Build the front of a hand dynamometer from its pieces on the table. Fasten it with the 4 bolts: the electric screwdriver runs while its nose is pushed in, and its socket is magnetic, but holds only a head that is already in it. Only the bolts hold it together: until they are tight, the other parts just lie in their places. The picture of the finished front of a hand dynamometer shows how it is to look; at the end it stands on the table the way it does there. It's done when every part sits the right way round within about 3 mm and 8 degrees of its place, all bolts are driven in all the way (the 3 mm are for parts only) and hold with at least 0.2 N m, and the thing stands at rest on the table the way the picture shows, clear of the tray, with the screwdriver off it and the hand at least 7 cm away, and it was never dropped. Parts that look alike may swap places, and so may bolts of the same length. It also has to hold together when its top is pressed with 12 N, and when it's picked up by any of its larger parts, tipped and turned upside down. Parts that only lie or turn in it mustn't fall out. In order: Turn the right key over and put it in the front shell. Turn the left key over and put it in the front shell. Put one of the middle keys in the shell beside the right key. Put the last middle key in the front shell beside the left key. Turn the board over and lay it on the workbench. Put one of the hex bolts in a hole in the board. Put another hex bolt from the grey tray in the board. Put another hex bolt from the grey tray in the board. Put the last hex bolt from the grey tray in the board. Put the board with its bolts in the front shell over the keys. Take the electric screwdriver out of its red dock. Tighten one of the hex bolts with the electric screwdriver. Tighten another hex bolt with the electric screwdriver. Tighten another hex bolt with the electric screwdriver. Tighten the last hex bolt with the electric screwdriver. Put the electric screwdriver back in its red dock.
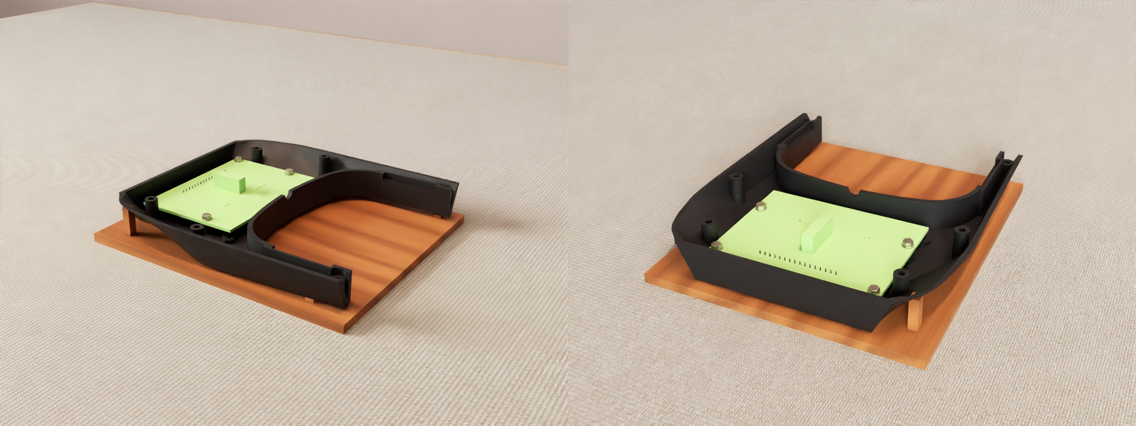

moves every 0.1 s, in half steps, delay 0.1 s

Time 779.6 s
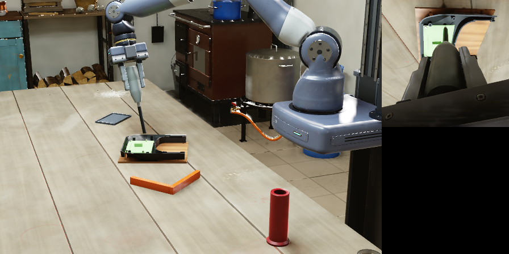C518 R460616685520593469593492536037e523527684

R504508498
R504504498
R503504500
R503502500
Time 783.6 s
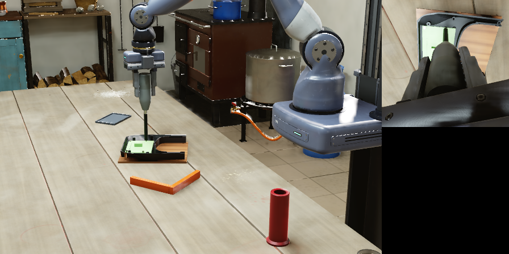C518 R468617674499600500593501536037e537510669

R503506502
R503506502
hold
R502508501
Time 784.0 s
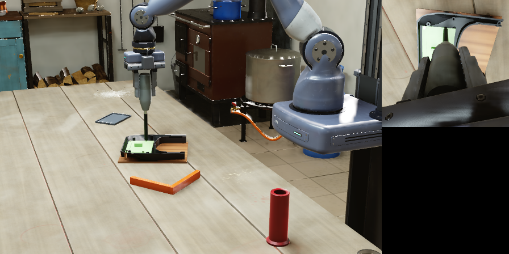C518 R468617674499600499593501536037e537510669

hold
hold
hold
hold
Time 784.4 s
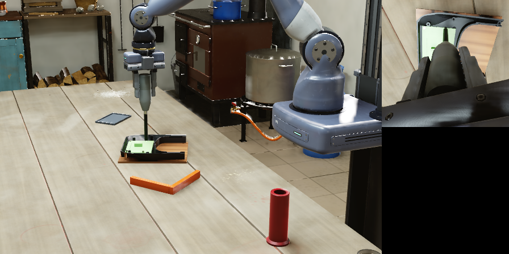C518 R468618674499600500593501536037e537510669

hold
R502506501
hold
hold
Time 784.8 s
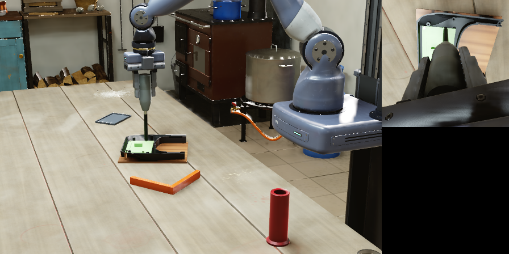C518 R468618674500600500593501536037e536510669

R502506501
hold
R502508501
hold
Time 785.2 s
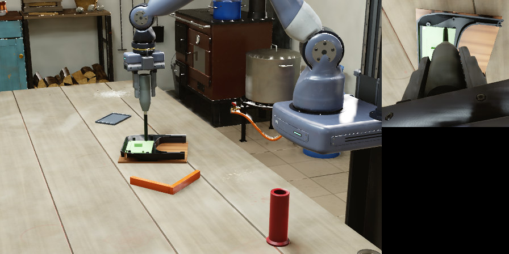C518 R468618674500600500593501536037e536510669

hold
hold
hold
hold
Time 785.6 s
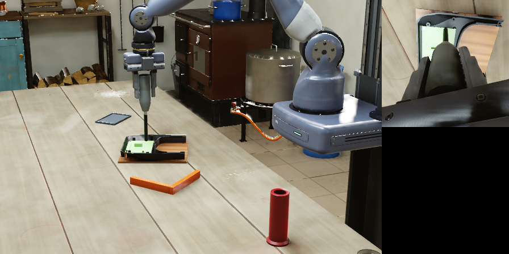C518 R468618674500600500593501536037e536510669

hold
R501506498
hold
hold
